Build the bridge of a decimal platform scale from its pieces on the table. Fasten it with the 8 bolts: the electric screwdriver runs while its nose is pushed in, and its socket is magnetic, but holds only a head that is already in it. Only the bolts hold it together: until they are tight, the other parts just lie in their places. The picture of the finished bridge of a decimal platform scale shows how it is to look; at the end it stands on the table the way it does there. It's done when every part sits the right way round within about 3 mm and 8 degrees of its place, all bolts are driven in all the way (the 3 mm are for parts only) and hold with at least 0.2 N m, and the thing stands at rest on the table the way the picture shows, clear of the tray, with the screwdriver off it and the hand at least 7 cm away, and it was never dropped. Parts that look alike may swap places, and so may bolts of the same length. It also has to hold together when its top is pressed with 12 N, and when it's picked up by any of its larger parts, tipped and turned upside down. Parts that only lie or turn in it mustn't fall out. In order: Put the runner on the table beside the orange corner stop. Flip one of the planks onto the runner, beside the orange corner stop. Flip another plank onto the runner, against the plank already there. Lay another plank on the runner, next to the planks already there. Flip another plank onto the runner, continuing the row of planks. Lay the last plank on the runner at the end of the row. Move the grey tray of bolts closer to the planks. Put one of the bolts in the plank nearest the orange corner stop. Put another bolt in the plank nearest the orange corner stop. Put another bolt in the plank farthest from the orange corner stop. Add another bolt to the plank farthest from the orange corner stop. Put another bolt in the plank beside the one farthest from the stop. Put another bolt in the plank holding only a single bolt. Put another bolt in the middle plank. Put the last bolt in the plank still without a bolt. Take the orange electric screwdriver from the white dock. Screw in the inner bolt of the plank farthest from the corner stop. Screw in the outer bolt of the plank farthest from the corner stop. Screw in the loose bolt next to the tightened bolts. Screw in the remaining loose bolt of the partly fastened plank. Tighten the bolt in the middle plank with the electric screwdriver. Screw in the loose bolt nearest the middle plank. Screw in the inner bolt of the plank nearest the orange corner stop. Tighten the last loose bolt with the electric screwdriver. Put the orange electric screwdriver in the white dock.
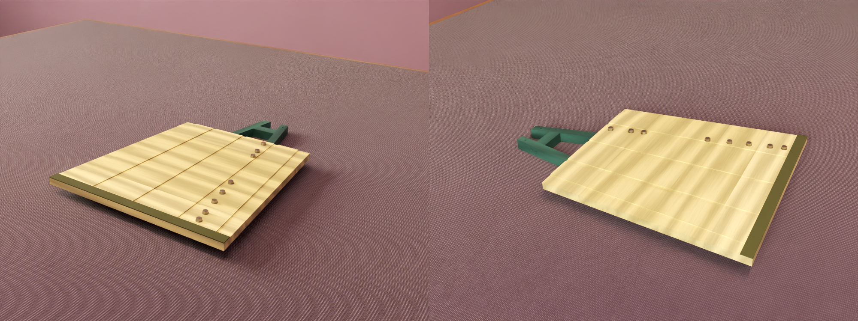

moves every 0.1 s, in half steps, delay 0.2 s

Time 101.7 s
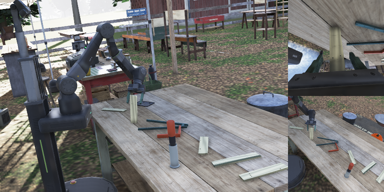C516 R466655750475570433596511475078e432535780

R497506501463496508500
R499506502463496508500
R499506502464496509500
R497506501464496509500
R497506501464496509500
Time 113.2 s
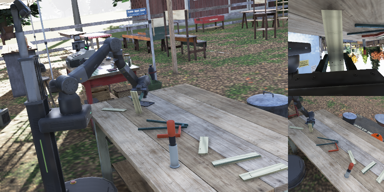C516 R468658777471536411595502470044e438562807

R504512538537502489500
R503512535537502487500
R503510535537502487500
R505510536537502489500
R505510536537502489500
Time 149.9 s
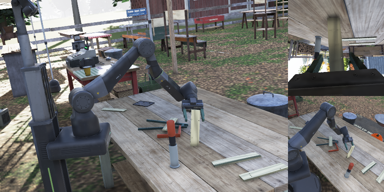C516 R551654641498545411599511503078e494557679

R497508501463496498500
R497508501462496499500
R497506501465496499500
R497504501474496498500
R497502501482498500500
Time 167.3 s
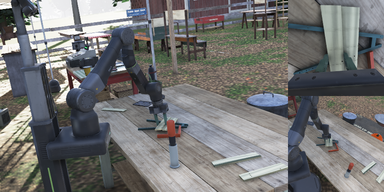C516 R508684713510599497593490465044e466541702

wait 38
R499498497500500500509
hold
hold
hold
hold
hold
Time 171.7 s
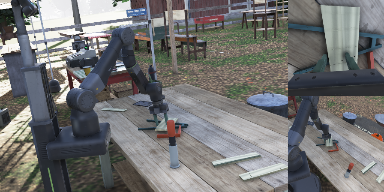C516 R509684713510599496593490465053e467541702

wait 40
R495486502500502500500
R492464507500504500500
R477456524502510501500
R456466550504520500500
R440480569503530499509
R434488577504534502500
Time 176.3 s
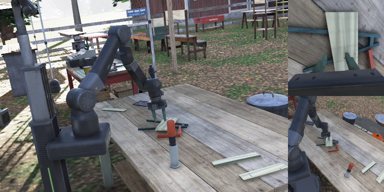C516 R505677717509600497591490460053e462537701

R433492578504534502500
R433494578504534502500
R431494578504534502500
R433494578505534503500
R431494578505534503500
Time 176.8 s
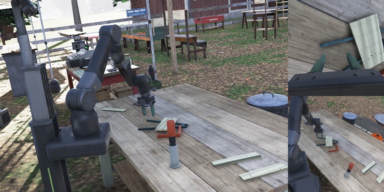C516 R488674738508600497574492433062e448536711

R433494578504532502500
R432494580504534502500
R432494580504534502500
R430492579504534502500
R433492578504534502500
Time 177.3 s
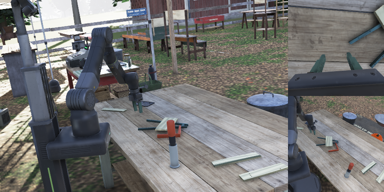C516 R469673761506600498549495413062e435538720

R433492578504534502500
R433494578504534502500
R433494578504534502500
R433494578504532502500
R433494578504532502500
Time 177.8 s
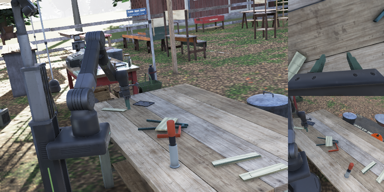C516 R451672783504600499519498402062e423543727

R435494579503534504500
R435496578503534504500
R434496577502534501500
R433494578502534501500
R433492578503534504500
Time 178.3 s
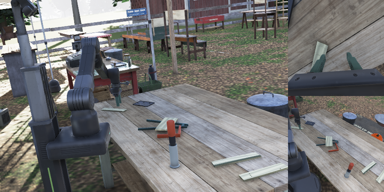C516 R433670805502600499487500401062e413552735

R436494576503532504500
R441494571502530501500
R450496558502526501500
R465496541502518501500
R481496522502510501500
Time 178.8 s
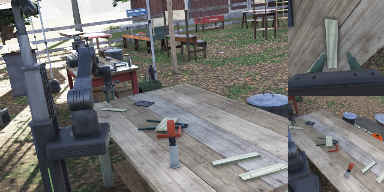C516 R416669825500600500458500409062e404567743

R494498508
hold
hold
hold
hold
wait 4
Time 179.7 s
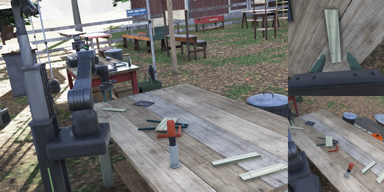C516 R412669830500600500452500412062e401573746

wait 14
R501502498
R503522499
R504548500
R507562499501502503500
R507560499
R505546498
R503528499
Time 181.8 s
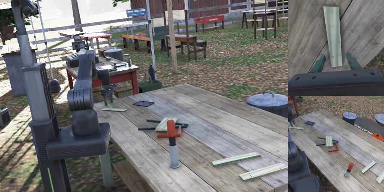C516 R413678830499600501452500412062e401578748

R501516498
R501514498
R501510498
hold
hold
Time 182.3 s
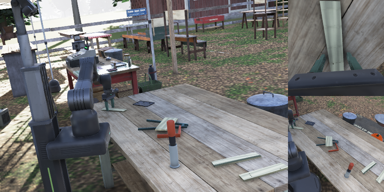C516 R414686830499600501452500412062e402584749

R501498498500500500497
hold
R499498497
hold
R501498498500500500497
hold
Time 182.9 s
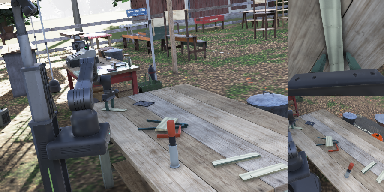C516 R413687830499600501452500412059e402584749

R501498498500500500497
hold
R501498498500500500497
hold
R501498498500500500497
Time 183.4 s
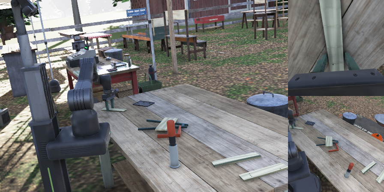C516 R413687830499600500452500412050e402584749

hold
R501498498500500500497
hold
R502498496500500500497
hold
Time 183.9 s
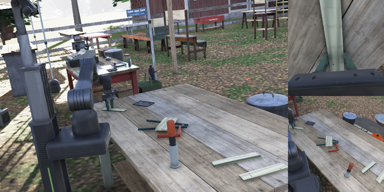C516 R413687830499600500452500412045e402584749

R501498498
hold
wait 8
R503484495
R504460491502496501500
R519450474502488501500
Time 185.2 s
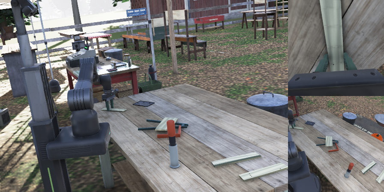C516 R414686830499600500452500412044e402584749

R540460446500478500500
R557476425498470499500
R563486417500464500500
R565494412500462500500
R566496410500462500500
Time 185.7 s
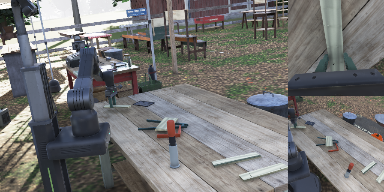C516 R423677818499600501469500405044e406568744

R564498409498462499500
R565496412498462499500
R565494412498462499500
R565494412500462500500
R565494412500462500500
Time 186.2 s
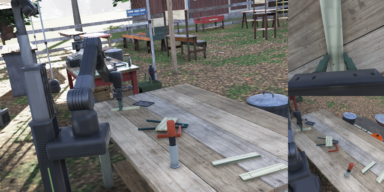C516 R440677794499600501504501400044e416552735

R565494412498462499500
R564496411498462499500
R564496411500462500500
R564496411500462500500
R564498411498462499500
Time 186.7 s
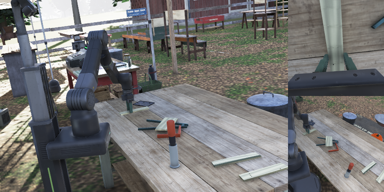C516 R458676770499600500540501408044e428542726

R564498411498462499500
R565498412500462500500
R565496412501462498500
R565496412499462497500
R564496411498462499500
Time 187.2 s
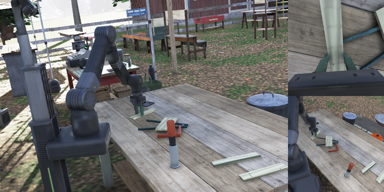C516 R475675746499600501569501428044e441537716

R561496412500462500500
R559498415500464500500
R556500421498466499500
R543512439498474499500
R525528463501486498500
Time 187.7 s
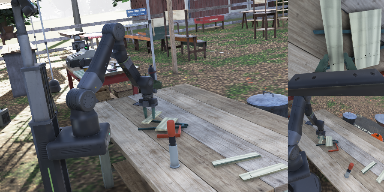C516 R492675723499600500590501456044e454534704

R508528484501494498500
R501514494
hold
hold
hold
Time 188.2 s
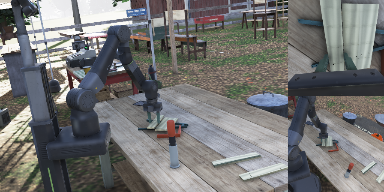C516 R497680716500600500594500466044e461537702

hold
hold
R498498499
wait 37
R499500497499500497500
R499506497498500495500
R498510499497500492500
R498510499497500492500
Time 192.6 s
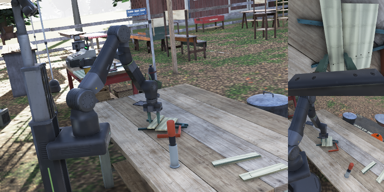C516 R497680716501600499594499465044e461537702

R499506497
R502502496
R504502497501500498500
R502502496
R499502497
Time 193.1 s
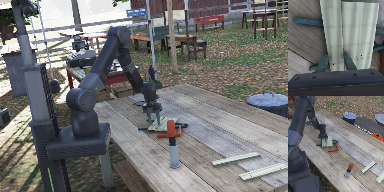C516 R497683716505600498594494465044e461539704

hold
hold
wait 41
R501498498500500500509
hold
hold
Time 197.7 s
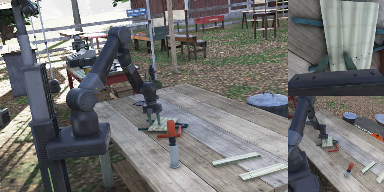C516 R498683715506600498594494465044e461539705

hold
hold
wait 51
R498496499
R501476494500504500500
R504454487500510500500
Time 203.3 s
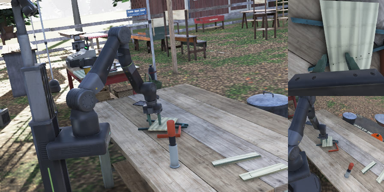C516 R498683715506600498594494465053e462539705

R513458469500520500500
R523476453499530502509
R527490444501538503500
R526496442501538503500
R526498442499538502500
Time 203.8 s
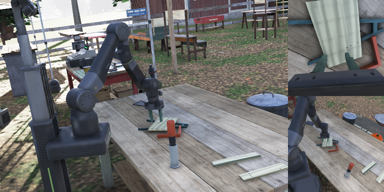C516 R502675708504600497586495449053e461534698

R527498444499538502500
R527498444499538502500
R528496442499538502500
R526496442501538503500
R526496442501538503500
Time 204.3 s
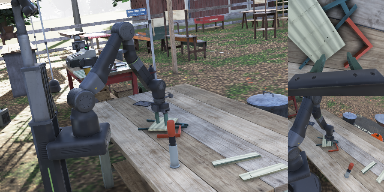C516 R509675693501600496562497422062e468533689

R527498444501538503500
R528496447499536502500
R526496446499538502500
R526496446501538503500
R527496444501538503500
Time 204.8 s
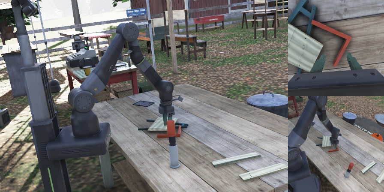C516 R517674678497600497531498405062e475534678

R527498444501538503500
R528498447501538503500
R526498446500536504500
R527496444501536503500
R525496445501538503500
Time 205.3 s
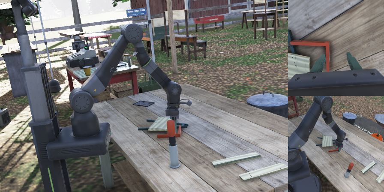C516 R525674663493600500496500400062e481536668

R526496446503538504500
R528496447503538504500
R526498446502538505500
R525498448502536505500
R527498449503536504500
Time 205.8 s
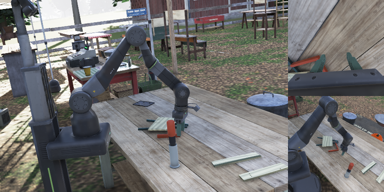C516 R532673648490599505461501408062e486538656

R528496447503538504500
R528496447504538506500
R527496449505536504500
R527496449505536504500
R525496450505538504500
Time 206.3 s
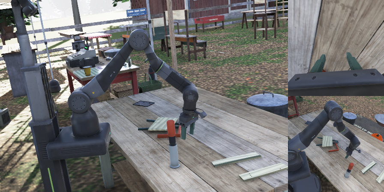C516 R540673634488598513431501427062e491542645

R527498449506538505500
R529496450507536504500
R529496450507536504500
R528496451507536504500
R528496451510536503500
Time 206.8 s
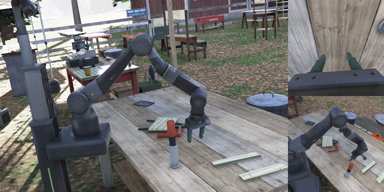C516 R548672620490597522411501455062e494548633

R528498451510536503500
R528496451510536503500
R528496451511536501500
R531496451509538500500
R531498451509538500500
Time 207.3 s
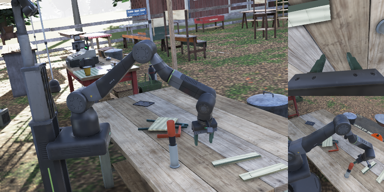C516 R556672606496594534401500488062e496554621

R531496451510536498500
R528496451511536496500
R530494452511536496500
R531494451511536496500
R534494450511536496500
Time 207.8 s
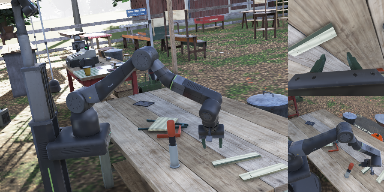C516 R564671592510590541403501523062e496560610

R534494450509536495500
R531496451509536495500
R533494451508536493500
R534494450508538493500
R534494450508538493500
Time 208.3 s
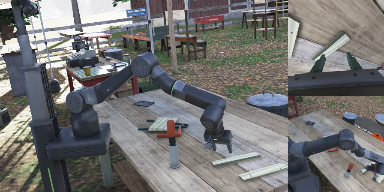C516 R573670578528586544416500554062e495567601

R533494447506536492500
R533494447506536492500
R531496446507536490500
R532494444505536489500
R530494443504536491500
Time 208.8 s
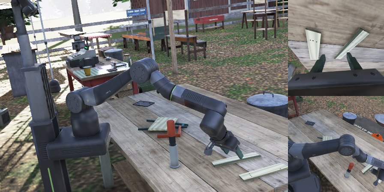C516 R583669564547580536439500579062e494571594

R529494445504536491500
R524496456503530490500
R517494470502522492500
R507496486502512496500
hold
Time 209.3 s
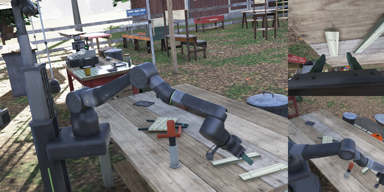C516 R590668550563574523466500594062e493576589

hold
R499498502498500499500
hold
hold
hold
R497496501
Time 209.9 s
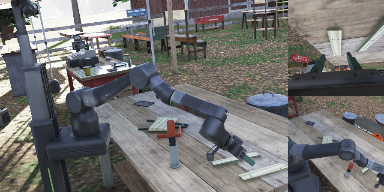C516 R591668548564574521469500595062e493576589

hold
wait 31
R506516505
R515542510
R522562513
R525564512
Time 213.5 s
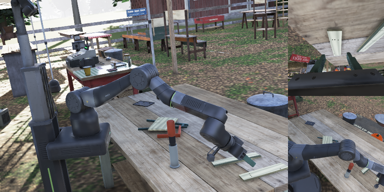C516 R592671549564574521469500595062e493577589

R517550511
R506532505500502500500
R500518500
R499516502
R499508502
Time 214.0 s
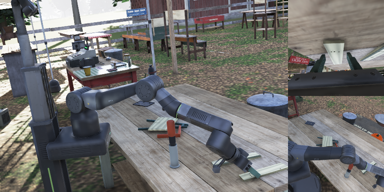C516 R597685551564574521469500595062e498591590

R499502502
hold
R497498501500500500495
hold
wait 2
R497498501499500502495
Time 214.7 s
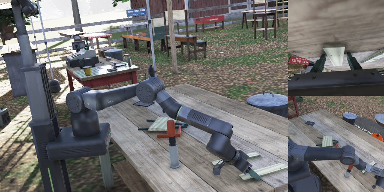C516 R597687551564574521469500595062e498593589

hold
R499498502500500500495
hold
R499498502500500500495
hold
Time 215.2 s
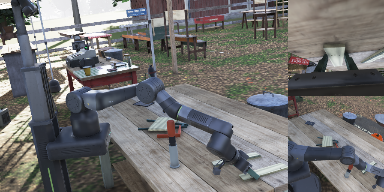C516 R597687550564574521469500595049e498593590

R499498502498500499495
hold
hold
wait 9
R498488504
R496468507500498500500
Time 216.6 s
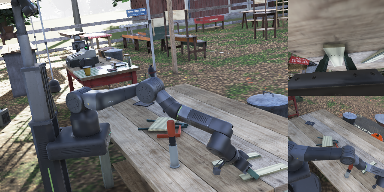C516 R597687550564574520469500595044e498593590

R490450520497494505500
R479444543495486515500
R471446564492480521500
R469450574489478523500
R465452576486478524500
